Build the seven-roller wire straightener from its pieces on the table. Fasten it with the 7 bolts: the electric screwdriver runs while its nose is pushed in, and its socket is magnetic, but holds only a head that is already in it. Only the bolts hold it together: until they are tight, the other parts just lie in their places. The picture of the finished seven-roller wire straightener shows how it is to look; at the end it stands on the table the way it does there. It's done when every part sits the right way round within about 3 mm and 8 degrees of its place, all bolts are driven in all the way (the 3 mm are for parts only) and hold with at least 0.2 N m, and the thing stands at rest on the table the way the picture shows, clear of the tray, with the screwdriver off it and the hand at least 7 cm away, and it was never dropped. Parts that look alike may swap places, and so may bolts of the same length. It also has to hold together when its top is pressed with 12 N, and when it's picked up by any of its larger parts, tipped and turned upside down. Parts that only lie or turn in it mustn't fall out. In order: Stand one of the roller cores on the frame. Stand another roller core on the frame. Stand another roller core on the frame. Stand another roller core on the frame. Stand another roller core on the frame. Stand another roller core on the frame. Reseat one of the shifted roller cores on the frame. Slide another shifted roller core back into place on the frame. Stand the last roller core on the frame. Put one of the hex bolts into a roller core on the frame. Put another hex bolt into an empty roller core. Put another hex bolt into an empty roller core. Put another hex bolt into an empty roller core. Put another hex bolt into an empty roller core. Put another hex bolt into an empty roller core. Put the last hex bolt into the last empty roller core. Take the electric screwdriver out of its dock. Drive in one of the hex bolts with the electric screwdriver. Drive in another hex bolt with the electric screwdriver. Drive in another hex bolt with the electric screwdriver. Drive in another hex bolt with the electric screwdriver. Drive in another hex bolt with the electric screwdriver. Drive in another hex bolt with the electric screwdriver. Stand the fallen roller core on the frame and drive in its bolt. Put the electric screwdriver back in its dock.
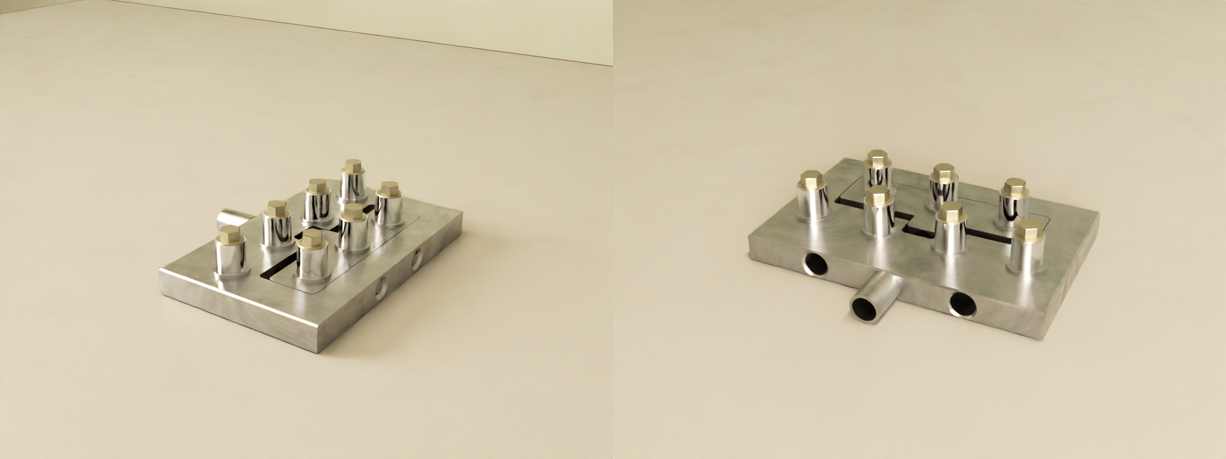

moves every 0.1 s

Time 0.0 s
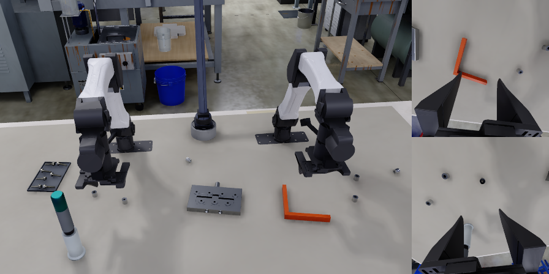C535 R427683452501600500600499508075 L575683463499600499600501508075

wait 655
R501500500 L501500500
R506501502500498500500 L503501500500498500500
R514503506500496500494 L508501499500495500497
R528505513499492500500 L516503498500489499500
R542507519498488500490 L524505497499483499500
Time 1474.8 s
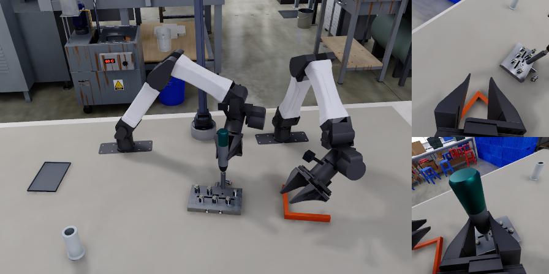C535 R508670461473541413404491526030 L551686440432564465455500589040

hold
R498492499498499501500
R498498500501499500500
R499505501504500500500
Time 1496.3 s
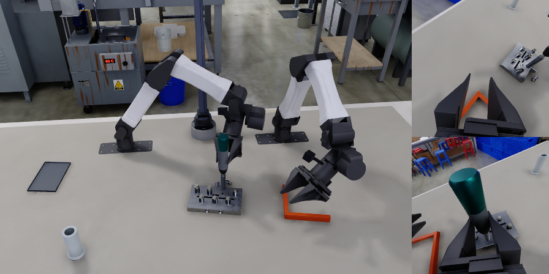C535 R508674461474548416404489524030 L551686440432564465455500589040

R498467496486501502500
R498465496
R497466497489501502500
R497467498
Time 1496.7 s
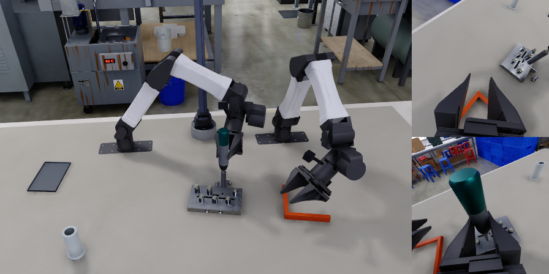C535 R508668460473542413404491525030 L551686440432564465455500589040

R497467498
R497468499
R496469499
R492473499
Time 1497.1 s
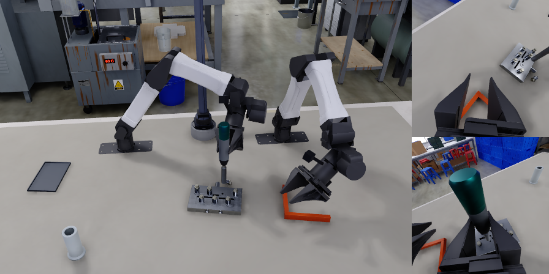C535 R508663460473541413404491525030 L551686440432564465455500589040

R486477499494500502500
R478485498494499501500
R471494498
R473499498495498500500
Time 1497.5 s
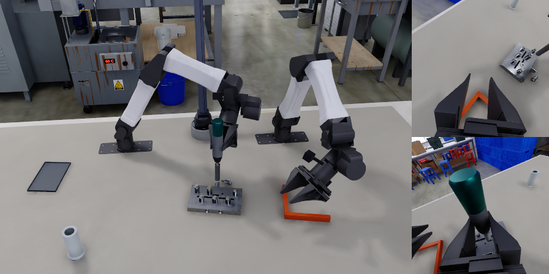C535 R502662460472541413404489525030 L551686440432564465455500589040

R482500497
R492498497
R498496497
R501493497
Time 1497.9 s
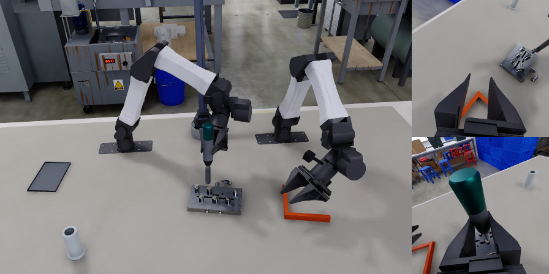C535 R497665460474541413404489524030 L551686440432564465455500589040

hold
hold
hold
hold
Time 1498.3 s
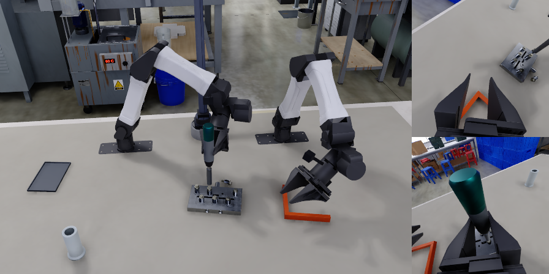C535 R497665460475541412403490524030 L551686440432564465455500589040

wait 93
R499491499
R500492499
R500495500
R501498501
R501500501
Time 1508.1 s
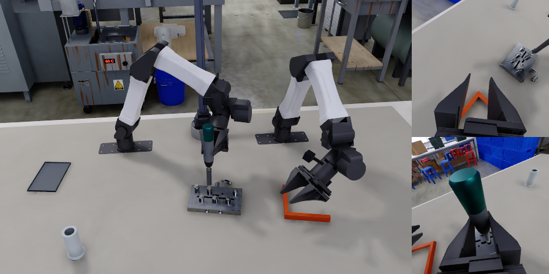C535 R497666461475541412403490523030 L551686440432564465455500589040

R501501500
R501499500
hold
R500495499
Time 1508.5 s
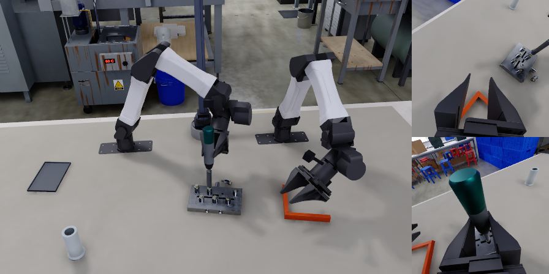C535 R498668461475541412403490523030 L551686440432564465455500589040

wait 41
R499491500
hold
R498490500
hold
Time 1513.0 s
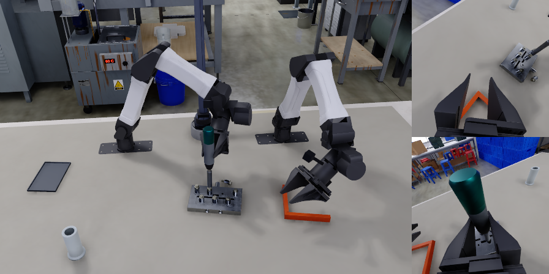C535 R498668461475541412403491523030 L551686440432564465455500589040

R498491500
R499493500
R499494500
R500496499
R500498499497501500500
R500500499498500500500
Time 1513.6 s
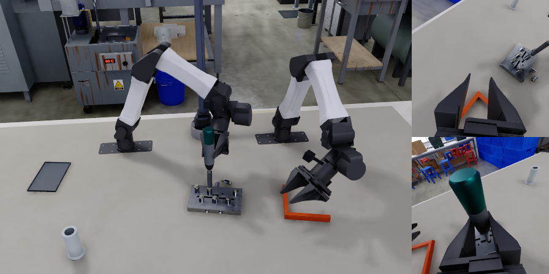C535 R498669461475541412403490523030 L551686440432564465455500589040

R500500500499500500500
R500500501
R500500502
R499499502
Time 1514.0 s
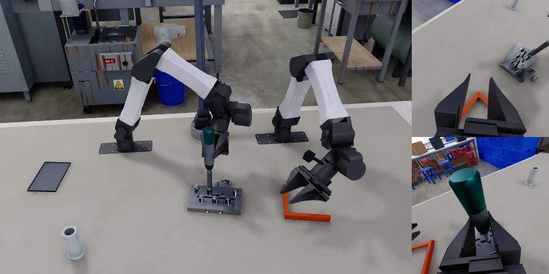C535 R498669461475540412403490523030 L551686440432564465455500589040

R498499502
R498498502
R498498502
R498501503502500499500
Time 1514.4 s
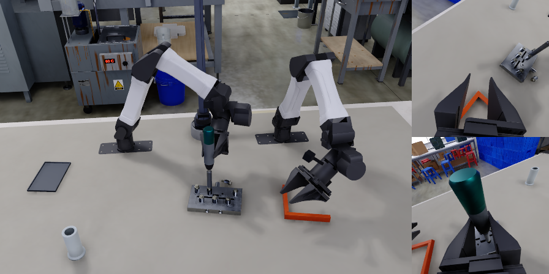C535 R498669462475540412403490523030 L551686440432564465455500589040

R499506503505500499500
R499512504508499499500
R500519505511499499500
R501522505512499499500
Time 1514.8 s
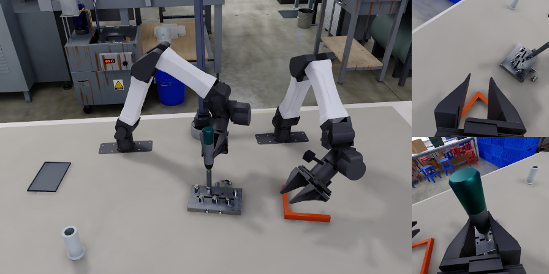C535 R497670462475543413403489523030 L551686440432564465455500589040

R502522505
R502520504
hold
R502518503509499500500
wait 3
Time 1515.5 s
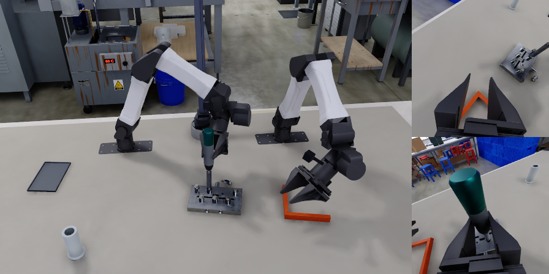C535 R497671462475543413403489523030 L551686440432564465455500589040

hold
hold
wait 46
R502516503508499500500
R502514503507499500500
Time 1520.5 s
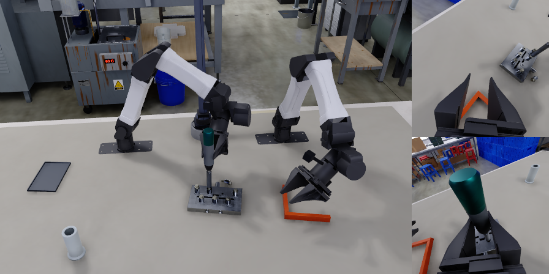C535 R497671462475543413403489523030 L551686440432564465455500589040

R502512502506499500500
R501507502504499500500
R500504501502500500500
R500500500500500500500
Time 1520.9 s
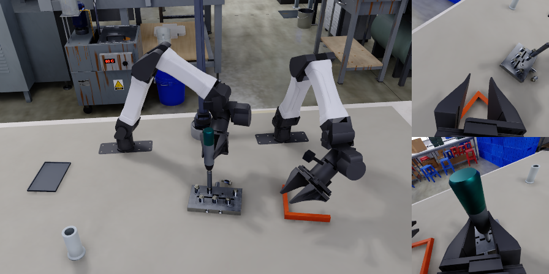C535 R498670462475542413403490523030 L551686440432564465455500589040

R499496500499500500500
R499493499497500500500
R498489499495501500500
R498487499
R498486499494501500500
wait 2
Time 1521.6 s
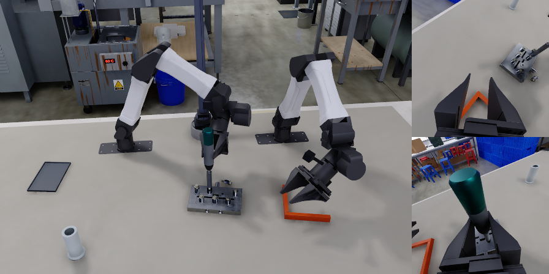C535 R498670462475542413403490523030 L551686440432564465455500589040

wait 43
R498487498
hold
R499487497
R499488497
R499490497
R499492497496500501500
